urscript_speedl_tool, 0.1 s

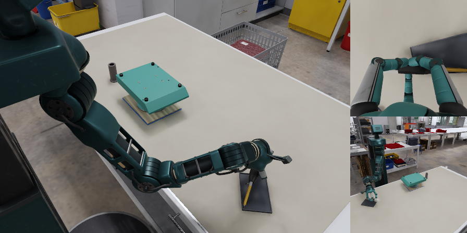R 299 746 572, 38 89 26, -72 46 -51, 15, tips 0 -8 143, 6 4 144, -29 16 153. Base. Camera 813, 0 67 74, 100 -1 0

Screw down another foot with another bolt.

speedl(in_tool([-0.003, -0.016, -0.004, 0.00, 0.00, 0.00]), a=5)
rq_move(253)
set_thumb([0.000, 0.000, 0.000])
set_index([0.000, 0.000, 0.000])
set_middle([0.000, 0.000, 0.000])
set_base([0.000, 0.000, 0.00])
